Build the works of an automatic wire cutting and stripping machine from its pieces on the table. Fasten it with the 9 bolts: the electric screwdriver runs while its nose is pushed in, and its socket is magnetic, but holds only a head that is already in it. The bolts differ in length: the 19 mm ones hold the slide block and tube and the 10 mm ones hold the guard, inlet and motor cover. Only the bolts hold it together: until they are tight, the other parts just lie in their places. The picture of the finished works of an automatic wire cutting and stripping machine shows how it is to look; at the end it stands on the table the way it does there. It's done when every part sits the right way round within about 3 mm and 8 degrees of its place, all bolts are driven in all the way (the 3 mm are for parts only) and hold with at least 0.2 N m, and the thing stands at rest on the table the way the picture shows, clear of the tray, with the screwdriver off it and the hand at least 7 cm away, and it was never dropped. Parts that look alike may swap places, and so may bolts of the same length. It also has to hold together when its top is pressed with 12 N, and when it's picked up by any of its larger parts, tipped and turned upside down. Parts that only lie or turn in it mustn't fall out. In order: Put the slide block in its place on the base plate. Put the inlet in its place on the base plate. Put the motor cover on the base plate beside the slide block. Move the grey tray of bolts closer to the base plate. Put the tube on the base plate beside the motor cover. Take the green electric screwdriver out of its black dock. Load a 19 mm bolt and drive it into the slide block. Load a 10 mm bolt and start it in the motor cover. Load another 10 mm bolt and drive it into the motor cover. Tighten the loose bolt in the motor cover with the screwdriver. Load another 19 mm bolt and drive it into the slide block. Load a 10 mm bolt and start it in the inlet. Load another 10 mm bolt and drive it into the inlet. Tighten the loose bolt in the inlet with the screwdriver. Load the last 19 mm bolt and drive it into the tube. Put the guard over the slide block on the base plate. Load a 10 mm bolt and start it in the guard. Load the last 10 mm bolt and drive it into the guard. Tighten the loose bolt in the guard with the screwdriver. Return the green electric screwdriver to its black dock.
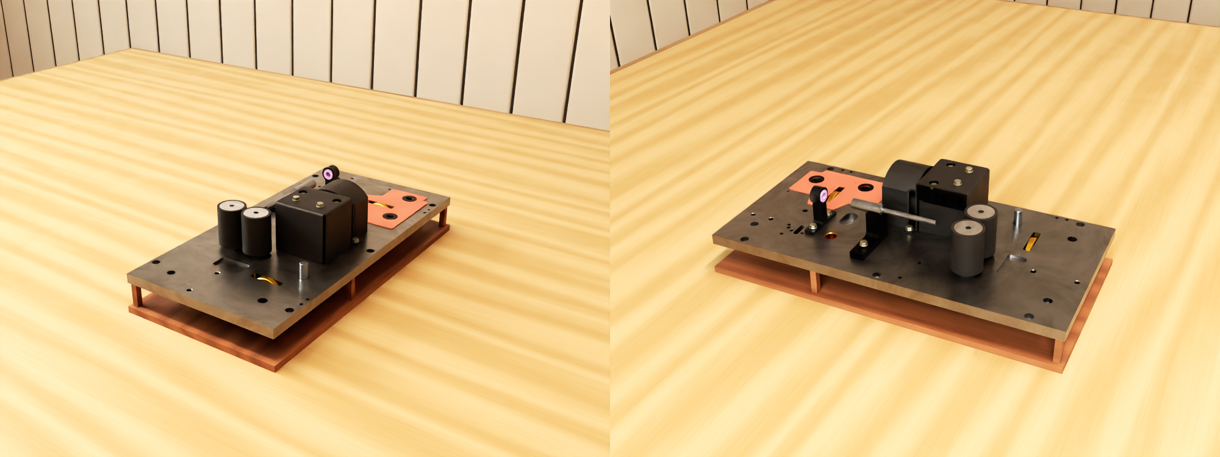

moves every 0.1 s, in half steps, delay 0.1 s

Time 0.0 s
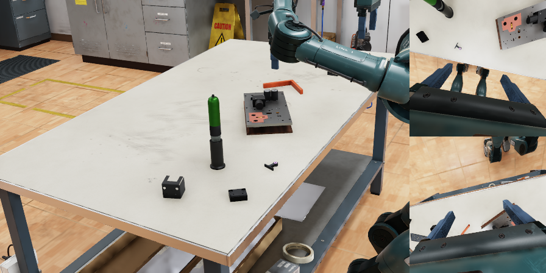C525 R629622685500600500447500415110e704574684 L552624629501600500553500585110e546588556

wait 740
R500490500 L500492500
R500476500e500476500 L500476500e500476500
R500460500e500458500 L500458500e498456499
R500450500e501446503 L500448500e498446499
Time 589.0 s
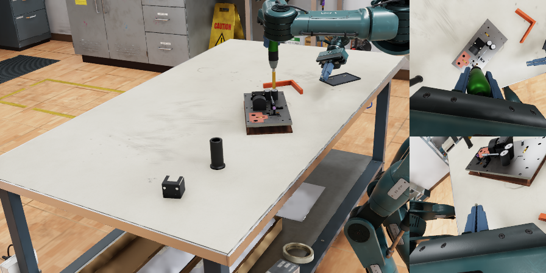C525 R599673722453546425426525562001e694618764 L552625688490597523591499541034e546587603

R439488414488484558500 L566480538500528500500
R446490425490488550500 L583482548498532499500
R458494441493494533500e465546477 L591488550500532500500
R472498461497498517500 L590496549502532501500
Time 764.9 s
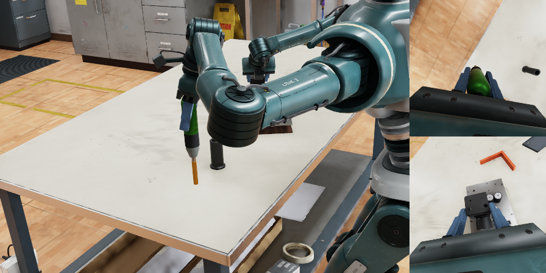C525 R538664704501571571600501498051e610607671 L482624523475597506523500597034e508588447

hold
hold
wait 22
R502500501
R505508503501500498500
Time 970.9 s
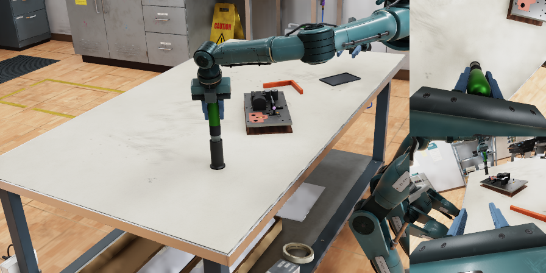C525 R631662761448521417415499553050e717617771 L498658612504596526600498490034e563594567

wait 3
R500500500
hold
L497504501499500502522
hold
L500502500
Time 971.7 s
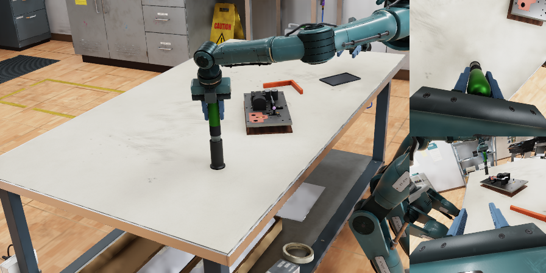C525 R631663761448521417415499553050e717617771 L498659612503597526600499490043e563594567

hold
hold
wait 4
L502500501
L500498496
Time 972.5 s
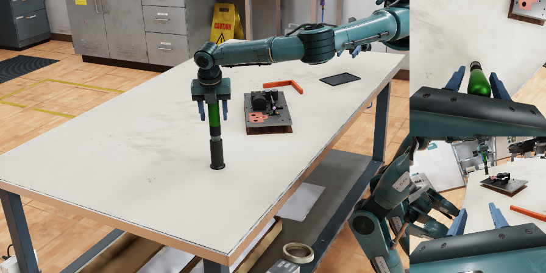C525 R631662761448521417415499553050e717617771 L498659612503597526600499490056e564594567

L500492479
L498484464
L496476454
L494468450
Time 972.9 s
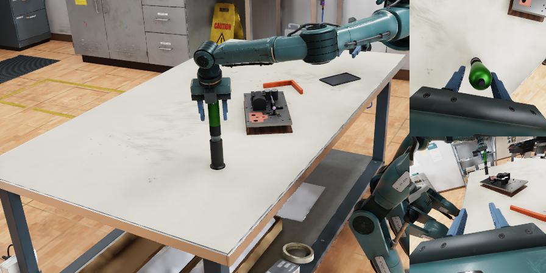C525 R631662761448521417415499553050e717617771 L497656605503597526600499490056e565593564

L494454450
L496450454
L498456464
L498470476
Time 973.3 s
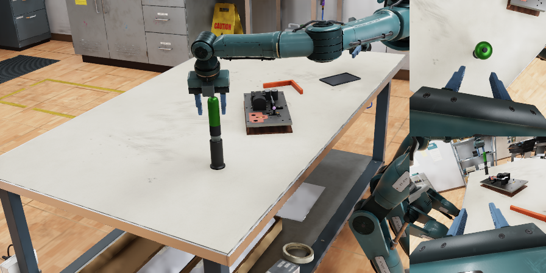C525 R631662761448521417415499553050e717617771 L496646596503597526600500490056e567591561

L499486490
hold
hold
hold
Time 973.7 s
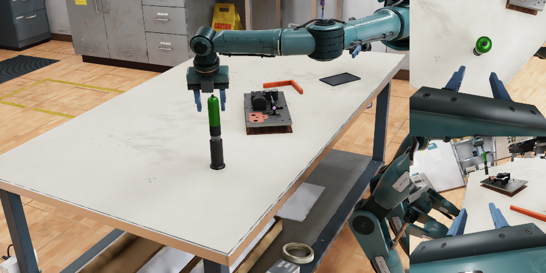C525 R631662761448521417415499553050e717617771 L496644594503597526600500490056e567590561

hold
hold
hold
hold
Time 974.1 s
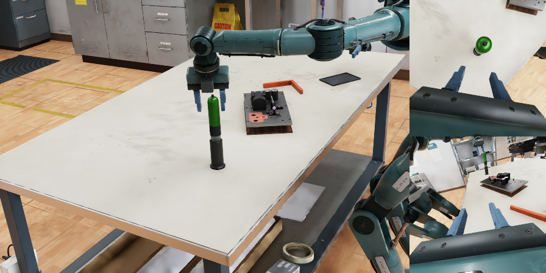C525 R631662761448521417415499553050e717617771 L496644594503597526600500490056e567590561

hold
hold
hold
hold
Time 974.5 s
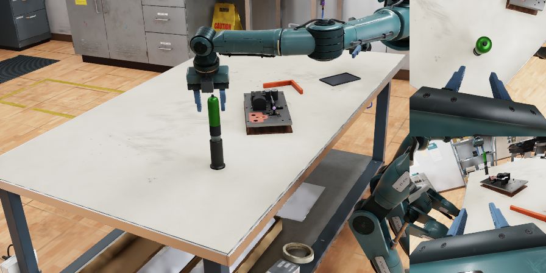C525 R631662761448521417415499553050e717617771 L496644594503597526600500490056e567590561

done
